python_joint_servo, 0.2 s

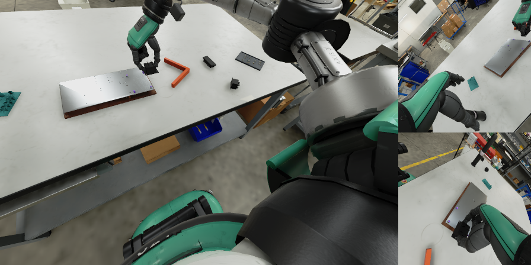R joints 110 35 -97 66 123 -73 -66, 624 -137 91, 2 -11 -99, -3 99 -11, 17, tips 15 25 124, 16 70 125, 6 45 64, -10 43 56, -22 42 51. L joints 97 79 -47 111 90 -87 17, 502 331 285, 0 0 -100, -97 26 0, 96, tips 15 12 123, 21 -106 124, 4 -106 125, -13 -107 122, -28 -104 102. Torso joints 144. Base. Head -30 47. Camera 176 -39 402, 37 -34 -86, -49 -86 13
right.servo_j([1.920, 0.602, -1.695, 1.145, 2.147, -1.270, -1.148])
right.gripper.move(0.017)
right.move_thumb(0.015, 0.025, 0.124)
right.move_index(0.016, 0.070, 0.125)
right.move_middle(0.006, 0.045, 0.064)
right.move_ring(-0.010, 0.043, 0.056)
right.move_little(-0.022, 0.042, 0.051)
left.servo_j([1.692, 1.381, -0.828, 1.937, 1.577, -1.522, 0.290])
left.gripper.move(0.096)
left.move_thumb(0.015, 0.012, 0.123)
left.move_index(0.021, -0.106, 0.124)
left.move_middle(0.004, -0.106, 0.125)
left.move_ring(-0.013, -0.107, 0.122)
left.move_little(-0.028, -0.104, 0.102)
torso.move(0.144)
base.move(0.000, 0.000, 0.000)
head.move(-0.528, 0.824)

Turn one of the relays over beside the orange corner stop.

right.servo_j([1.920, 0.599, -1.696, 1.141, 2.147, -1.271, -1.148])
right.gripper.move(0.015)
right.move_thumb(0.015, 0.027, 0.124)
right.move_index(0.016, 0.069, 0.125)
right.move_ring(-0.010, 0.043, 0.057)
left.servo_j([1.691, 1.381, -0.829, 1.935, 1.577, -1.520, 0.287])
base.move(-0.003, -0.006, 0.000)
